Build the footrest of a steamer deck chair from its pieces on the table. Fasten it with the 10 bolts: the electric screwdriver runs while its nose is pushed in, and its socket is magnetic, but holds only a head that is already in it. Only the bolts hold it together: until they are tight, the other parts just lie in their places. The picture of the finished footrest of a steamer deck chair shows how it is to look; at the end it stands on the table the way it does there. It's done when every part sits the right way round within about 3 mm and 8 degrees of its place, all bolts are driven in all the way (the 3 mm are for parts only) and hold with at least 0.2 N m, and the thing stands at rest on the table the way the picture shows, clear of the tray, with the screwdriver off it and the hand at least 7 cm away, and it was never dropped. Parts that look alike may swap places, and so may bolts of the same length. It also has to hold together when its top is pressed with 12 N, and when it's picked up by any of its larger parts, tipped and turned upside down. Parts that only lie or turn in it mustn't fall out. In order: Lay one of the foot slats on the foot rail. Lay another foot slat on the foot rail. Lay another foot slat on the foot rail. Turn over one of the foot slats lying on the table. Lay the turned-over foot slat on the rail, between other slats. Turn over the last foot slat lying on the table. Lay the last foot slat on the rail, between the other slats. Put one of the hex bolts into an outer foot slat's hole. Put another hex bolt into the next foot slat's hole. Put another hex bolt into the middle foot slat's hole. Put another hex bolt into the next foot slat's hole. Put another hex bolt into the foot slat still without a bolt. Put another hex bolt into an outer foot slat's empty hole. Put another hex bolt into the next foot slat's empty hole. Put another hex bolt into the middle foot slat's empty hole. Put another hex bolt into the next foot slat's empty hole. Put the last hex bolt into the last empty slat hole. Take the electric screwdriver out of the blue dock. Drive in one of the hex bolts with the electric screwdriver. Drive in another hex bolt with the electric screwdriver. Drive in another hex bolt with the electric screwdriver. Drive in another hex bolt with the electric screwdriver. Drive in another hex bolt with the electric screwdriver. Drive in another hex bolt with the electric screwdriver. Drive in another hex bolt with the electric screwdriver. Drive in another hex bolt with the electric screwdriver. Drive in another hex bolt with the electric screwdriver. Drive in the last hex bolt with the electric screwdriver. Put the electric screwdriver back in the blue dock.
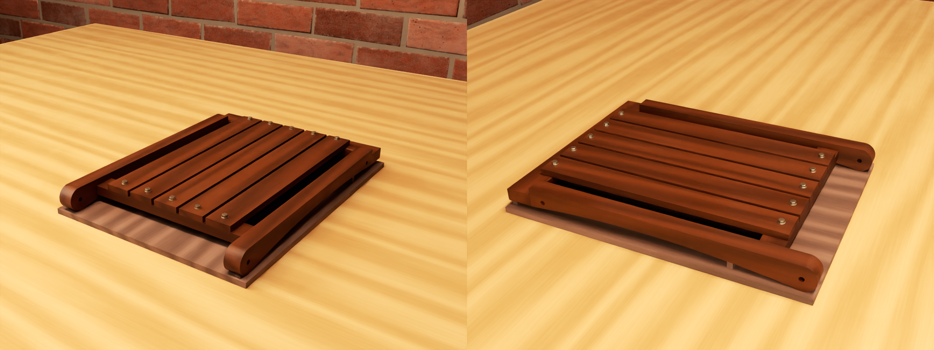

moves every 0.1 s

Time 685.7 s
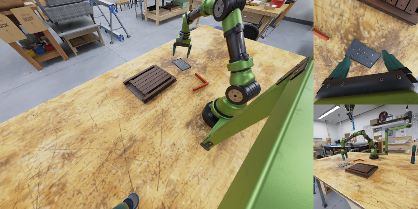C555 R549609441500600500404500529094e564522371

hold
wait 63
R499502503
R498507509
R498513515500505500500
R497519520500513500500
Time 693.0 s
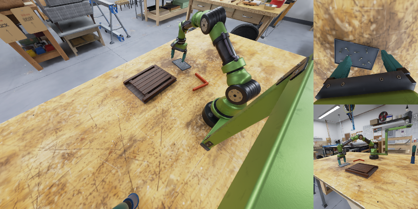C555 R547623453500600500420500560081e560537382

R500515502500504500460
R501510501500501500460
R501505500500500500460
R500501499500500500468
hold
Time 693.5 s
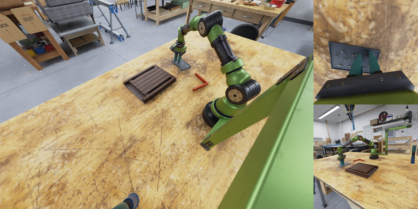C555 R547628453500600500422500563015e559539383

hold
hold
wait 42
R500500501500499500500
R499500502500497500500
R499501502500496500500
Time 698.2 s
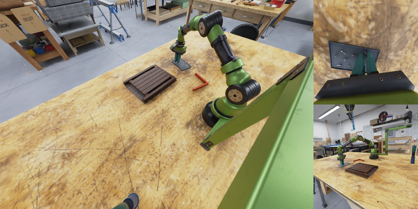C555 R547628454500600500421500561012e559540383

R499503501500496500500
R500504500
R500505500
R500505500
R500503501
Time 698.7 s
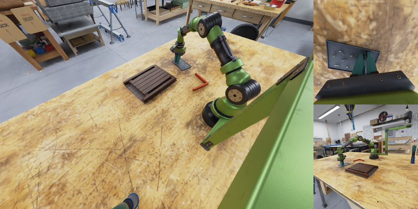C555 R547630454500600500419500558012e559541384

hold
R500500500
R500500500500500500495
R500500500
R500501500
hold
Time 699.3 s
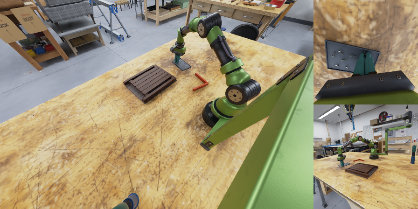C555 R547630454500600500419500558007e559541384

hold
hold
R500501499500500500497
hold
hold
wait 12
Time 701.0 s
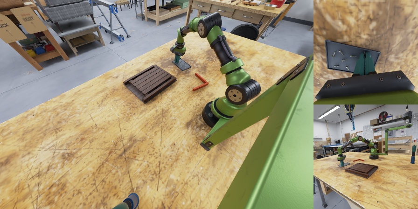C555 R547630454500600500419500558006e559541384

R500497500
R500489500
R496478498
R489470491500501500500
R479470483500502500500
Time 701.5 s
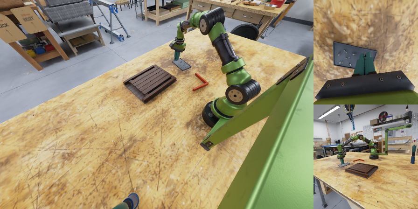C555 R544621451500600500419500559006e559537381

R468478474500503499500
R459487468500503499500
R456494465500503500500
R457497465500504500500
R458499464499504500500
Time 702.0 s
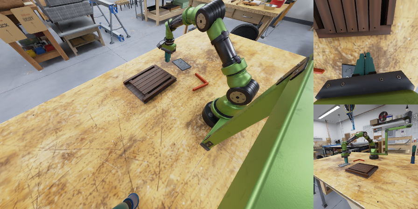C555 R522615434500600501423500564006e550529369

R458499464499504500500
R458498464500504500500
R458497465500504500500
R458497465499504500500
R458497465499504500500
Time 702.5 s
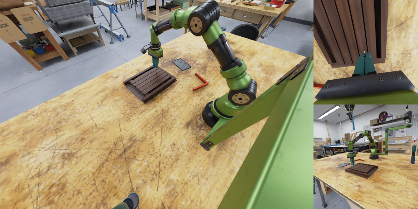C555 R501614417501600500428500569006e541528358

R458498465500504501500
R459501466500503501500
R463504469500503500500
R469508474
R477513481500501500500
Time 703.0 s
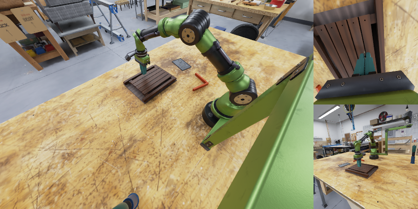C555 R480616400500600500432500573006e533531349

R485516487
R493516494
R499512498
R501508500
hold
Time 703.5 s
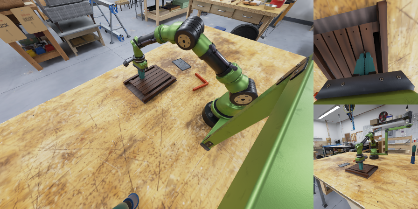C555 R477623397500600500432500573006e530535349

R500501501
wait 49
R500500499
R501500499
hold
R500500500
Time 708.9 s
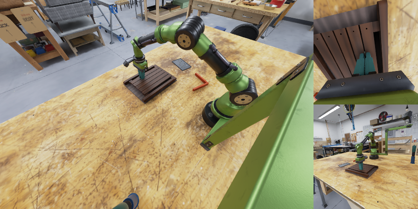C555 R477623397500600500432500573006e530535348

hold
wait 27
R500500500500501500506
hold
hold
hold
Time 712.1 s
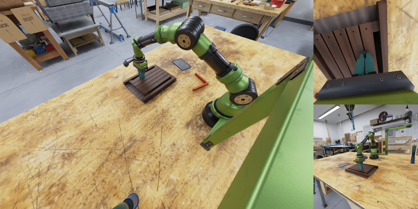C555 R477623397500600500433500574006e530535348

hold
hold
hold
R499501499500499500500
R498502499500498500488
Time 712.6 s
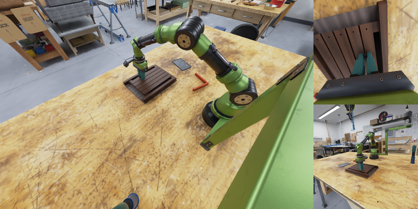C555 R477623397500600500432500574012e530535348

R498502499
hold
hold
hold
R500501500
hold
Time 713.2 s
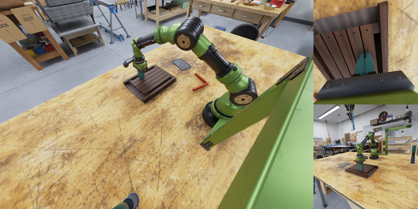C555 R477623397500600500431500573005e529535348

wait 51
R499500499
R498499498
R495498496
R493497494
R491495491
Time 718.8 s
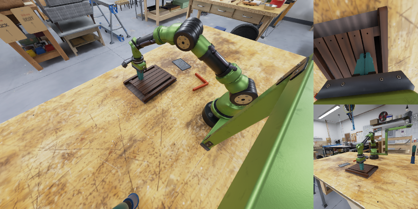C555 R475623395500600500431500573005e529536348

R489494489
R488492489
R489492489
R489492490
R490494492
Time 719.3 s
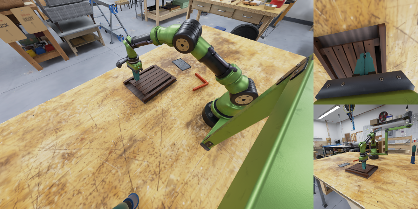C555 R469619389500600500431500573005e527536345

R489497496
R488501500501500500500
R488503502
R492503501501500500500
R495503501
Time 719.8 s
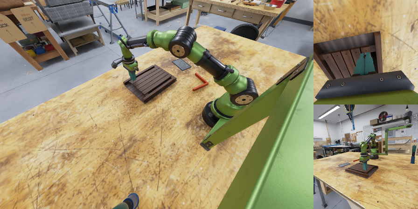C555 R464619389500600501431499573005e525541345

hold
hold
hold
hold
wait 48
R499500499
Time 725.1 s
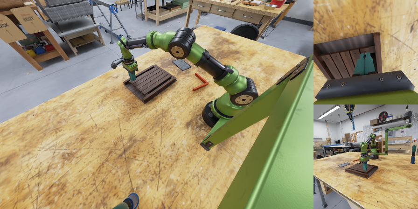C555 R463619389500600502431499573005e524541345

R499501499
R499502499
R499502499
hold
hold
R500501501
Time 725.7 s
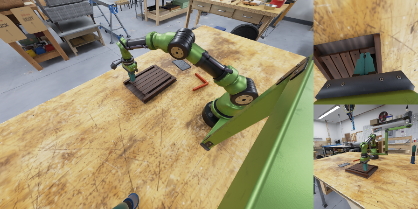C555 R462620389500600502431499573005e524542345

hold
R501501501
hold
R501501500
R501502499
R501503500
